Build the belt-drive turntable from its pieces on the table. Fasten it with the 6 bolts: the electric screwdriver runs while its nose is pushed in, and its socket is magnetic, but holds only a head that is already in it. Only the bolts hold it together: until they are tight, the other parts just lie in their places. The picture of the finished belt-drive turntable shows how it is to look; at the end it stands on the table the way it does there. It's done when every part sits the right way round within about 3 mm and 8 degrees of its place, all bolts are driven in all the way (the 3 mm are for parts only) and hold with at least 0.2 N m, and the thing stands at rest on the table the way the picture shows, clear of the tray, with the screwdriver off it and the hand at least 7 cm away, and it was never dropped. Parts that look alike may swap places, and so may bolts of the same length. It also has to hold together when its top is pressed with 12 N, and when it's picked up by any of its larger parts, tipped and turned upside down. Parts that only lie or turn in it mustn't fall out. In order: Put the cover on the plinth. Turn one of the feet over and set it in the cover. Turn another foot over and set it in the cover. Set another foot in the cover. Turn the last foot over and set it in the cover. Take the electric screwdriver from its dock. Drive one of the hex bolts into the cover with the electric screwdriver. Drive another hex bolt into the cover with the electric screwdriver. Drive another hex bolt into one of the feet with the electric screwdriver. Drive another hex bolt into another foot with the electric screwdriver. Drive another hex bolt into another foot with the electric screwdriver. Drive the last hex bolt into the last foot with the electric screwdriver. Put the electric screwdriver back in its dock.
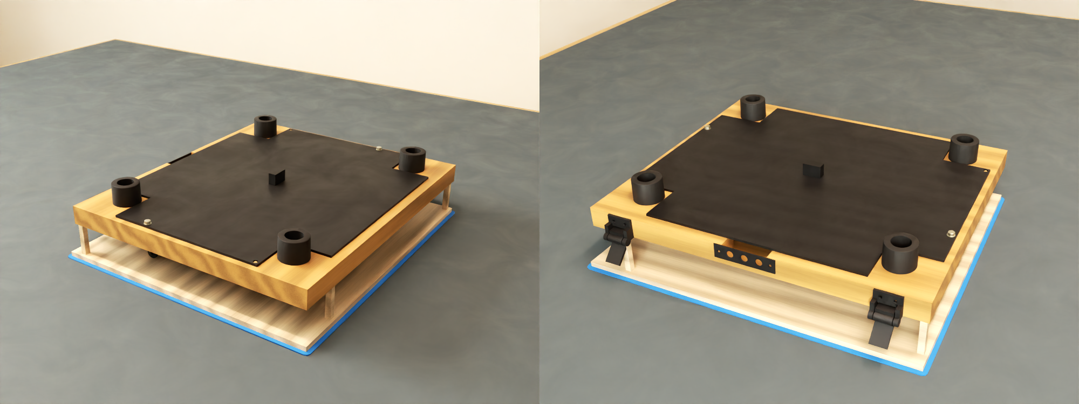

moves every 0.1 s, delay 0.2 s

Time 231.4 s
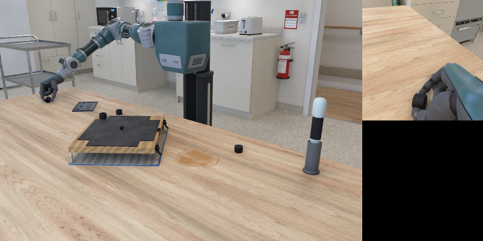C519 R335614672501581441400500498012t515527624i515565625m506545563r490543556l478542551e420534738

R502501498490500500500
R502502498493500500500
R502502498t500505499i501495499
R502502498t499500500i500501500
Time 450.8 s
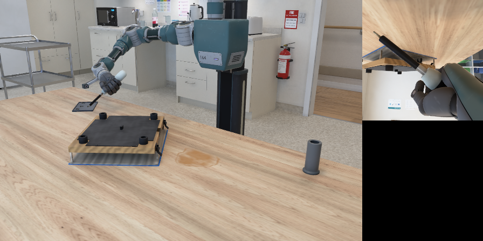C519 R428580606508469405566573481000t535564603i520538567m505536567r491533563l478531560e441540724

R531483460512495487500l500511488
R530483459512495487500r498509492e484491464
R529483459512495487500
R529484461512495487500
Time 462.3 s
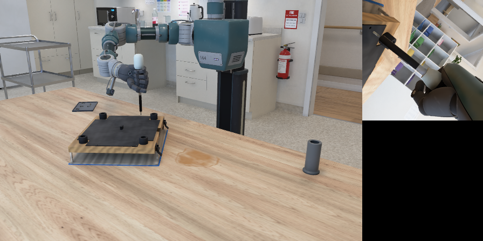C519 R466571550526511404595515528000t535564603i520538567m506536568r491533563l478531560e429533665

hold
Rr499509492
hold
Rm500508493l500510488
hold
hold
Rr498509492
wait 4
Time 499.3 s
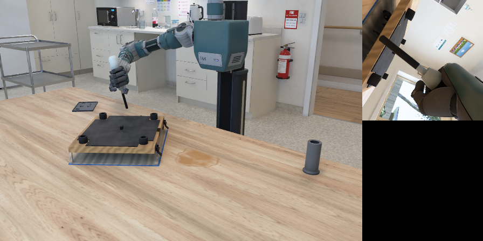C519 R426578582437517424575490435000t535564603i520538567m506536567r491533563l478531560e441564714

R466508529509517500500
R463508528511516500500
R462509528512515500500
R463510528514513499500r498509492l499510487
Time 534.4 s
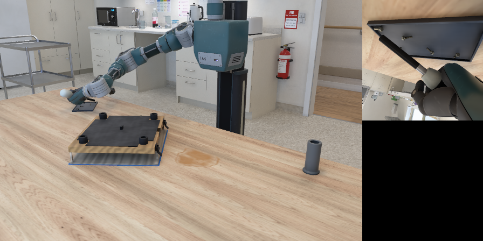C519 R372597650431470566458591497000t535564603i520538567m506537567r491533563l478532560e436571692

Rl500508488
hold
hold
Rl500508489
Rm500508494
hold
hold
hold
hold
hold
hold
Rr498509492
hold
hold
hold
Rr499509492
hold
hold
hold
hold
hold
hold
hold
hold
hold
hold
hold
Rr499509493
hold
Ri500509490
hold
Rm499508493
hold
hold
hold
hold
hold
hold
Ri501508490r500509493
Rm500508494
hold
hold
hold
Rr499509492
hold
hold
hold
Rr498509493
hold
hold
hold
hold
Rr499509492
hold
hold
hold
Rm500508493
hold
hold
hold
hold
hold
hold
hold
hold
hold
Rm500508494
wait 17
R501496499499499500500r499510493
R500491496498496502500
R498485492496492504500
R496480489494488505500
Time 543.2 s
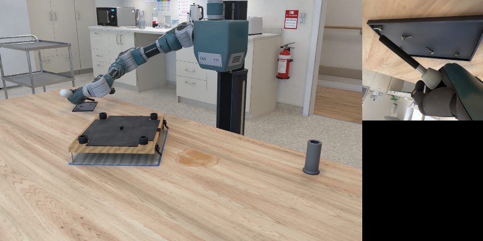C519 R372596650430470564457590495000t535564603i520538567m506537567r491533563l478532560e436570693

R496477486494486506500
R496479484494484507500
R496483483494483507500
R497488483495482506500r499509492
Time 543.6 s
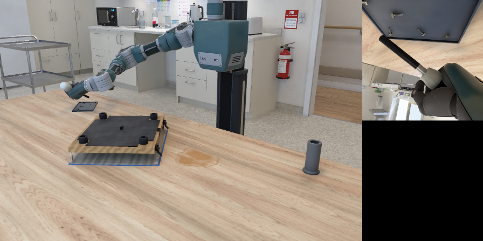C519 R369587642420466549451584477000t535564603i520538567m506537567r491533563l478532560e436566698

R499492483495482505500m499508493
R501493483495482505500
R502493482496482505500
R503493482497482505500
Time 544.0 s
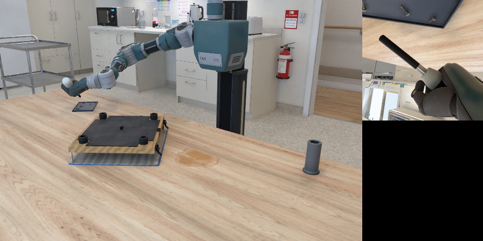C519 R368584635413463532452578460000t535564603i520538567m505536567r491533563l478532560e436564704

R504493482497481504500
R505494483498481503500
R506495483499481503500
R507495482499481503500e501489512
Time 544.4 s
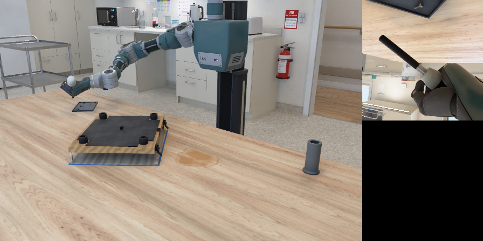C519 R369581626410457510459573446000t535564603i520538567m505536567r491533563l478532560e438561710

R509495483500481502500m500508494
R510495483501481502500
R511496484502480501500
R511497485502480501500
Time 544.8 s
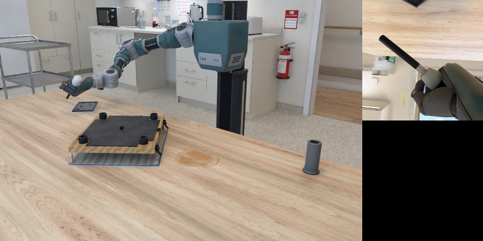C519 R372579617414453481475572435000t535564603i520538567m505536567r491533563l478532560e438558714

R511498485503481501500
R512499486504482500500
R513499486505482499500
R513500488506481499500
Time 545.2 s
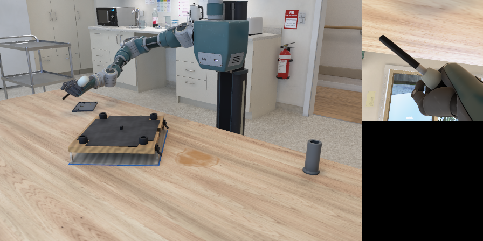C519 R377579610421454459490574434000t535564603i520538567m505536567r491533563l478532560e440555718

R513500489507481500500
R514502491508482499500l501509489
R515502492508483498500
R515503494509483498500
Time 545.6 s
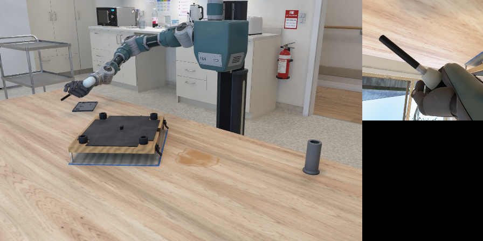C519 R383581604437460433510581443000t535564603i520538567m505537567r491533563l478532560e441553721

R515504495510484498500m500508494
R515505496511485497500
R514504497512485497500
R513505498513485497500
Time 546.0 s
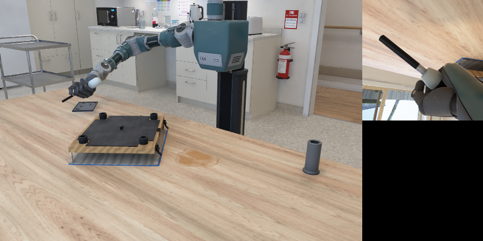C519 R389584601452471417523587457000t535564603i520538567m505537567r491533563l479532560e442553722

R513506499513486497500l500508489
R514508501514487497500
R514508503515487497500
R513507504515488497500
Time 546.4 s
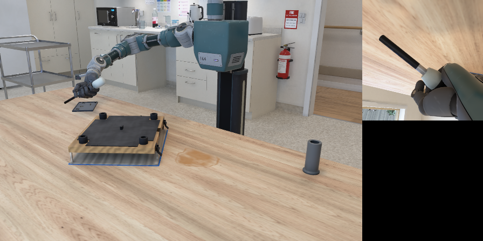C519 R395588601470490405534592479000t535564603i520538567m505537567r491533563l478532560e441552721

R512507505516489497500l500508489
R511507506517489497500
R510506508517490497500e493495488
R510506509517491497500
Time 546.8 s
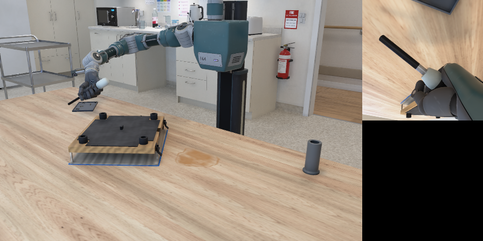C519 R400592603486513402539592507000t535564603i520538567m505537567r491533563l478532560e439551718

R509505510518492497500
R507506512518493497500r498509493
R507507513518493497500
R507512514519494497500
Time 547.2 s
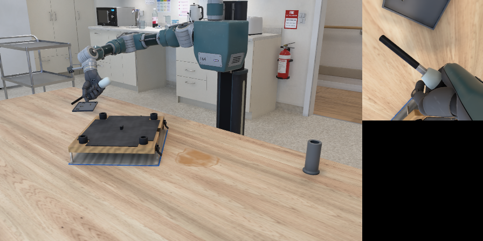C519 R404596607499537407541585533000t535564603i520538567m505537567r491533563l478532560e436549713

R507516513518494497500
R506518512517495498500
R505517510515496498500
R504513507512498499500r499509493
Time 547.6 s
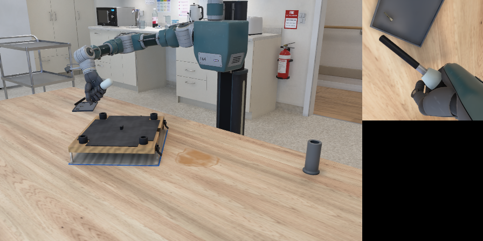C519 R407604613509559420541572557000t535564603i520538567m505537567r490533563l478532560e434550707

R503509505508499499500
Ri501508490
hold
R501498500501499501500
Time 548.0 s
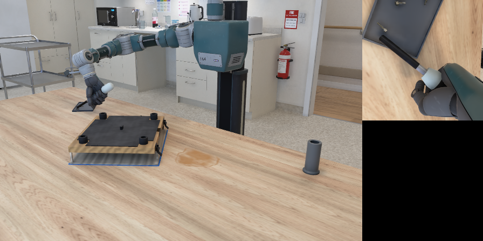C519 R408609616512567427541564565000t535564603i520538567m505537567r490533563l478532560e433551704

Rl499508489
R501499500501500500500
hold
Rm500508493r499509493
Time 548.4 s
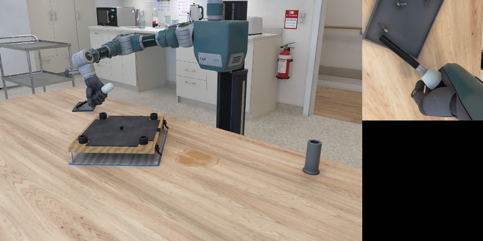C519 R407609616512568428540563566000t535564603i520538567m505537567r490533563l478532559e433551704

Rl500508489
hold
hold
hold
hold
hold
Rm500508494
Rl500508489
hold
hold
R502498500
hold
Rl501508489
Rm499508494
hold
hold
hold
hold
Rl500508489
Ri500508490
hold
Rr500509493
hold
hold
Rm500508493
hold
Rr499509492
hold
Ri501508490
Rm500508494r498509493
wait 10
Rr499509493
hold
hold
Rl499508489
hold
hold
hold
Rl500508489
hold
hold
hold
hold
hold
hold
hold
hold
Rl501508489
hold
hold
hold
hold
hold
hold
hold
hold
Rl500508489
hold
hold
R501499500
R500501500501501500500
R500503500
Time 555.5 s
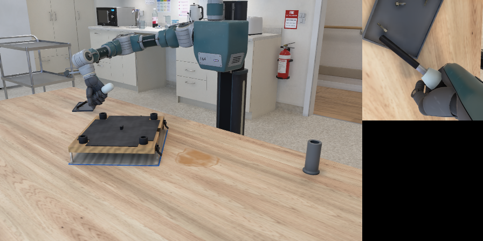C519 R408609616512568428540563566000t535564603i520538567m506537567r491533563l478532560e433551704

R500505500501501500500
R501505501
R502503502501499500500
R503501504501498500500
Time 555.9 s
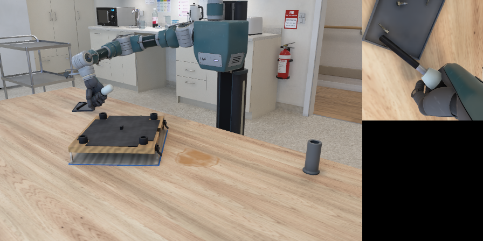C519 R407611616511568428541563566000t535564603i520538567m506537567r491533563l478532560e433551703

R504500506500496500500
R505500508500495500500r500509492
R505499508500495499500
R505499507500494499500
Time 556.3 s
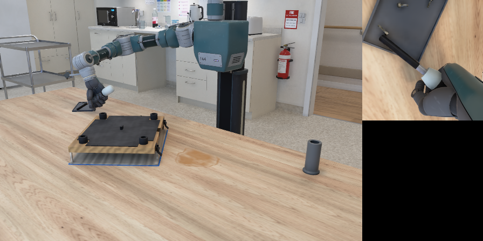C519 R408612618514569429537563568000t535564603i520538567m506537567r491533563l478532560e433551705

R504499507500494499500r499509493
R504499507500494499500
R504499507501494499500
R504499507501494499500
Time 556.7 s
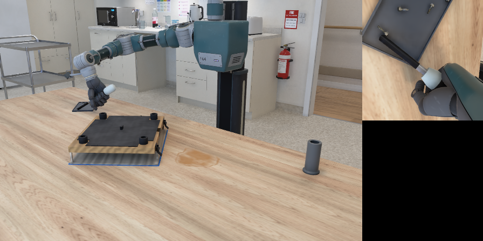C519 R410612621521568430531563571000t535564603i520538567m506537567r491533563l478532560e433551706

R503499506500495500500
R503499507500495500500
R503498507500494499500r498509493
R503498507500494499500
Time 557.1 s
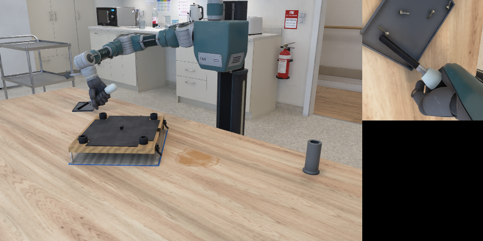C519 R411612624526569432525563574000t535564603i520538567m506537567r491533563l478532560e434550708

R503499506500495499500
R502499506500495500500
R502498507501494500500
R503498508501494499500
